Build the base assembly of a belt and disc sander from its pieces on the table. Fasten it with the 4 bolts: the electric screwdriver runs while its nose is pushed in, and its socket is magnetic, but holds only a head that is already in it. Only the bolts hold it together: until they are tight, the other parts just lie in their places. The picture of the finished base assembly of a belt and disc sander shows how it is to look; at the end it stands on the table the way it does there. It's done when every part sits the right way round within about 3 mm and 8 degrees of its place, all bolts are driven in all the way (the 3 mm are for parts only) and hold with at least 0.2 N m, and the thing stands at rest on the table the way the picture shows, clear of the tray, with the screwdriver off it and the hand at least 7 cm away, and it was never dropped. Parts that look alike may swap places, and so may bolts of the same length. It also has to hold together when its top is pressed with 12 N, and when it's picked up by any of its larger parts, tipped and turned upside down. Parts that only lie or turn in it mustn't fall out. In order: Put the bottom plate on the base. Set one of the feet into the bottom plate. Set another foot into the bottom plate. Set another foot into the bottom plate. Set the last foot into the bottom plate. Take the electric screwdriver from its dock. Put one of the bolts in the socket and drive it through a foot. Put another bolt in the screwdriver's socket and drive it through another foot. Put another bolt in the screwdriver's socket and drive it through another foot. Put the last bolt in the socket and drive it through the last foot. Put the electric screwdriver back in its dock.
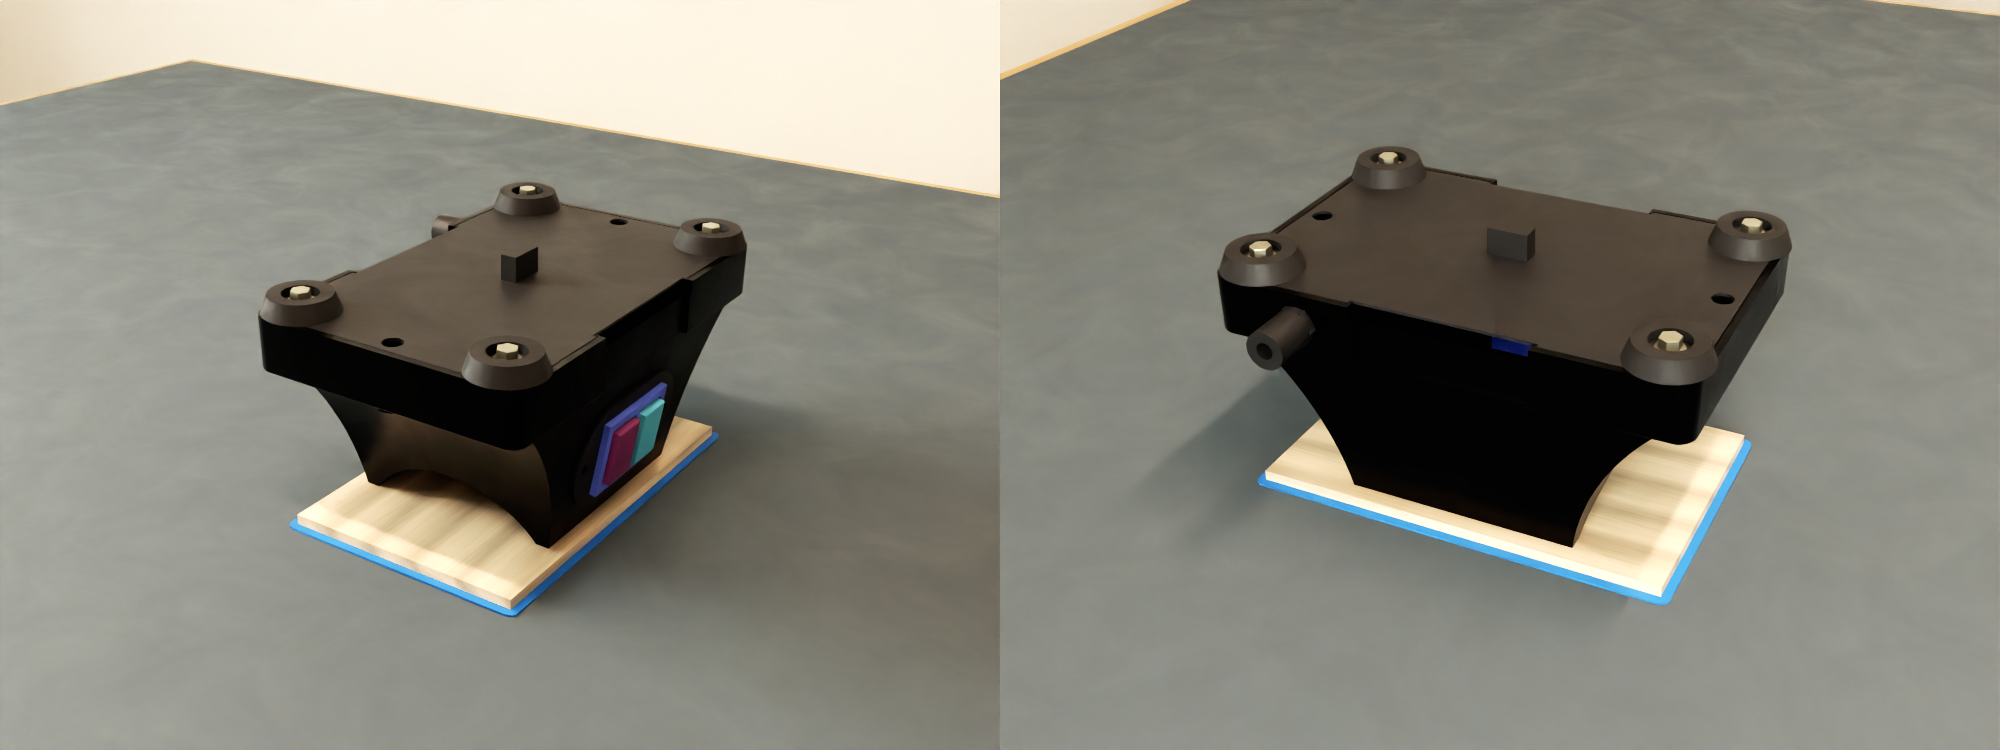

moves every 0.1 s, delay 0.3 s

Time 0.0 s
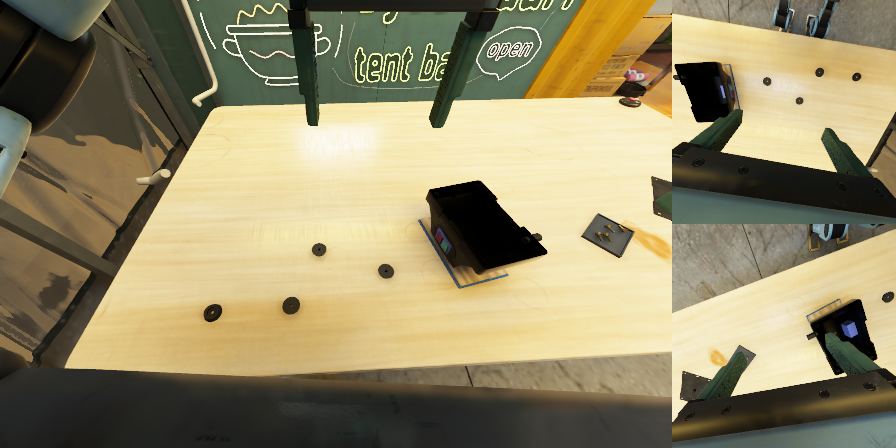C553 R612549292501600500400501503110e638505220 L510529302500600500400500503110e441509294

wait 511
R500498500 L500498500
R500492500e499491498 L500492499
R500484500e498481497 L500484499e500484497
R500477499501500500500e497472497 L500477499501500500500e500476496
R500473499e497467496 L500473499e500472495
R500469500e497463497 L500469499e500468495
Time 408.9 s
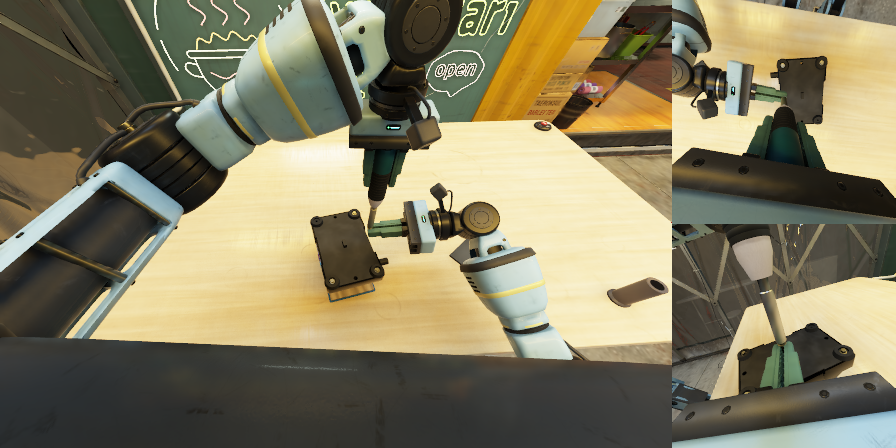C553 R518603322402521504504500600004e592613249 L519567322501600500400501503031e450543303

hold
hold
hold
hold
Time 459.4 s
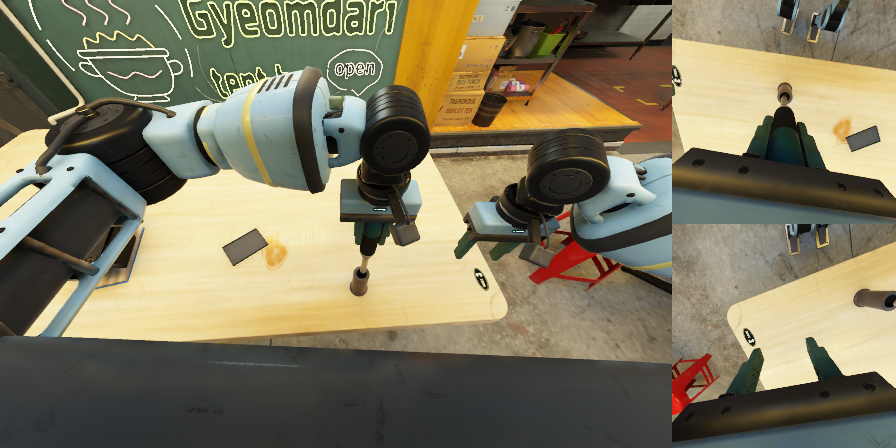C553 R569599304500600499400500504060e630563261 L516588305500600500400500503031e439540305

L500526500
L500525500
L500522500
L500517500
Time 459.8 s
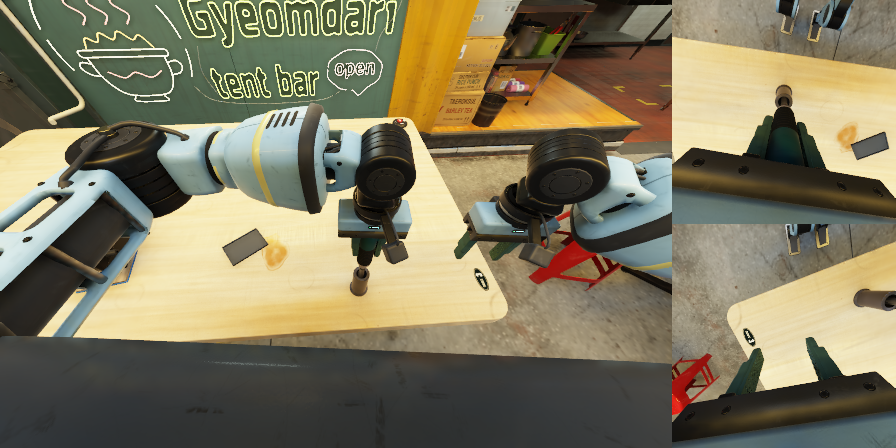C553 R569599303500600499400500504060e630563261 L515599305500600500400500503031e438546305

L500511500
L500507499
L500505500
L500505500
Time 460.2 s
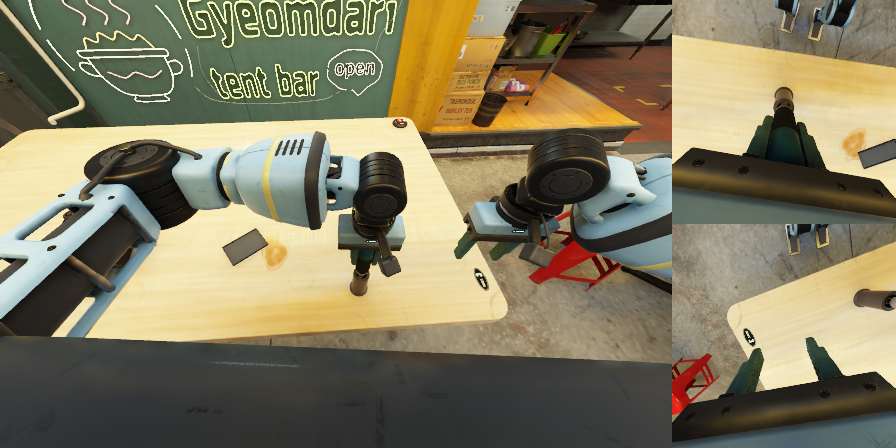C553 R569598303500600499400500504060e630563261 L515609305500600500400500503031e438552304

L500505500
L500504499
L500502500
hold
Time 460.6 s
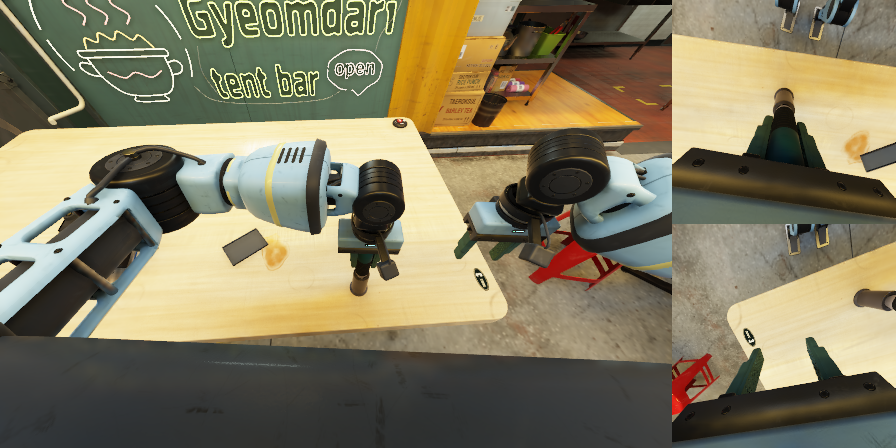C553 R569598304500600499400500504060e630563261 L515611305500600500400500503031e438553304

hold
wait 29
L499502500500500500525
hold
hold
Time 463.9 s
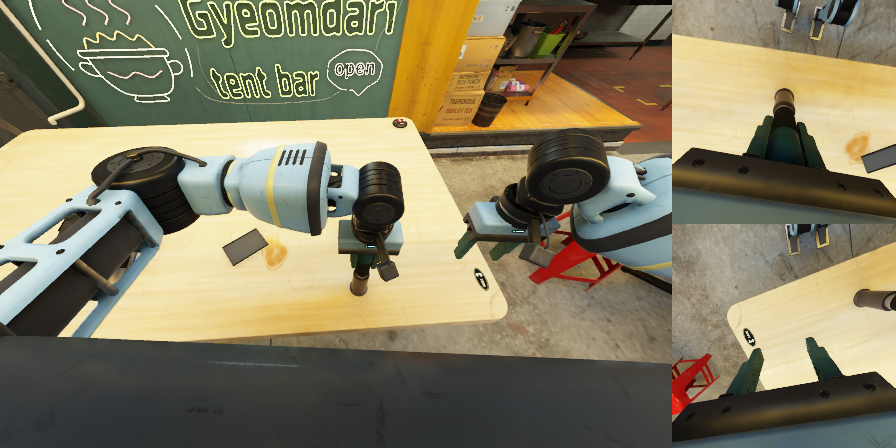C553 R569598304500600499400500504060e630563261 L515612305500600500400500503031e438554304

hold
hold
L501491500
L501479499
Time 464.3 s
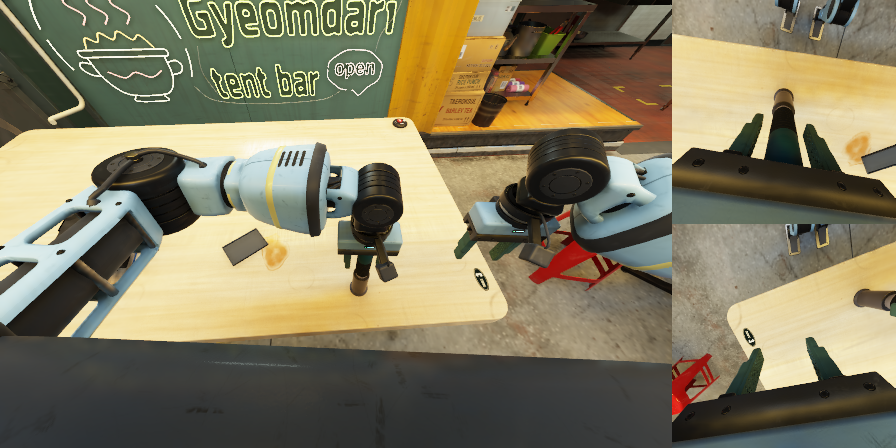C553 R569598303500600499400500504060e630563261 L515612305500600500400500503056e438554304

L501466499
L500458500
L500457501
L501461501
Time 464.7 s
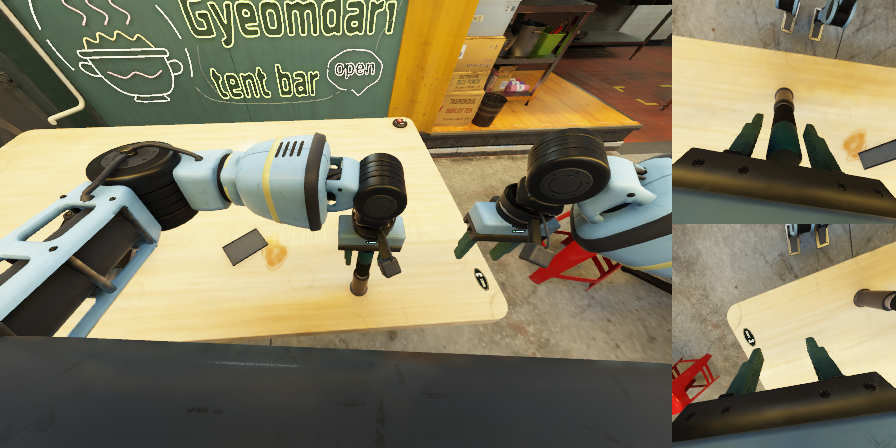C553 R569598304500600499400500504060e630563261 L515604305500600500400500503056e438550304

L501471500e502481500
L500481500
L500491500
L500497500
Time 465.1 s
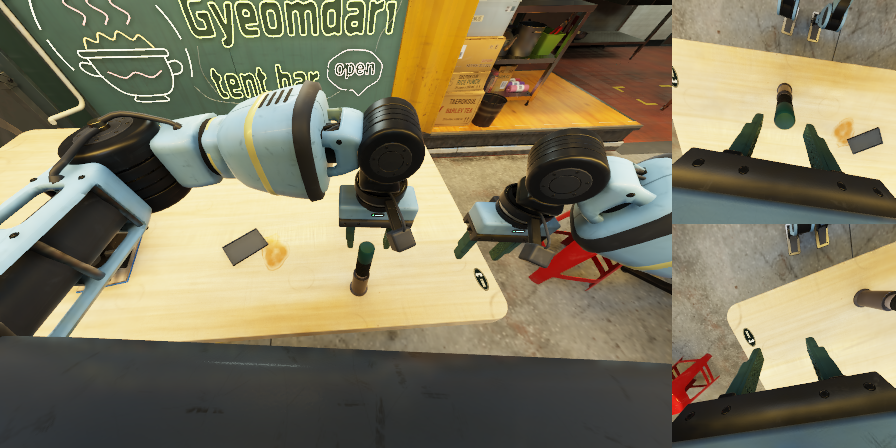C553 R569599304500600499400500504060e630563261 L515589305501600500400501503056e438544305

hold
L500500500
hold
hold
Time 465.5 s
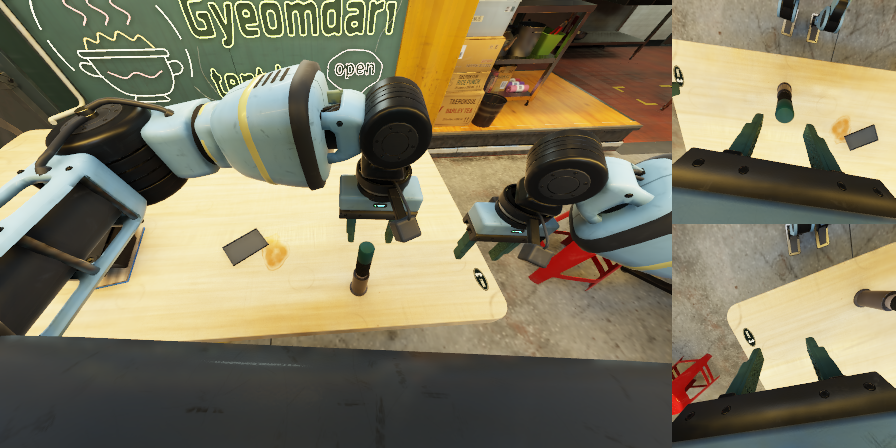C553 R569599304500600499400500504060e630563261 L515585305500600500400500503056e438540305

hold
hold
hold
hold
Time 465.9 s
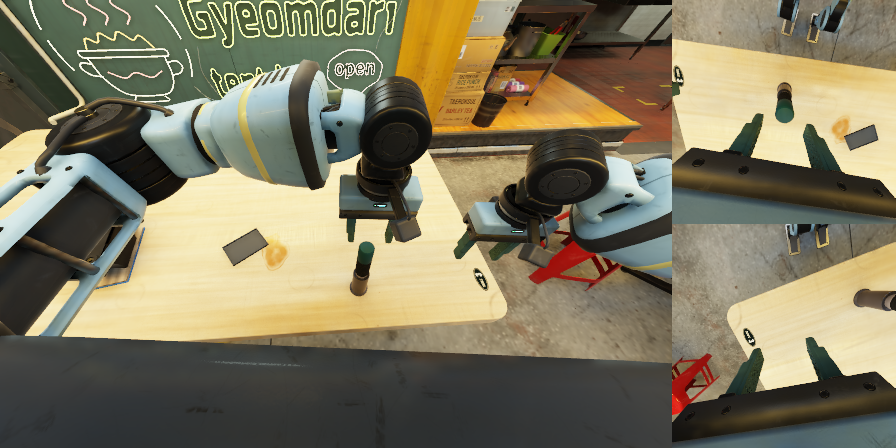C553 R569599304500600499400500504060e630563261 L515586305500600500400500503056e438540305

hold
hold
hold
hold
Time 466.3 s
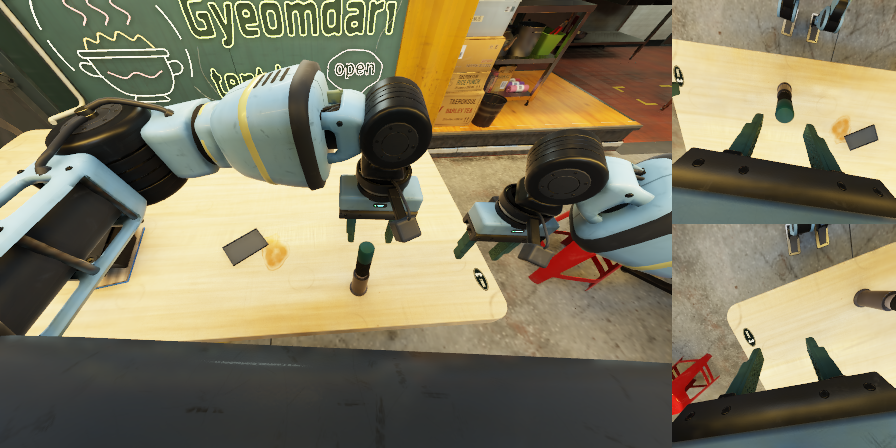C553 R569599304500600499400500504060e630563261 L515586305500600500400500503056e438540305

done
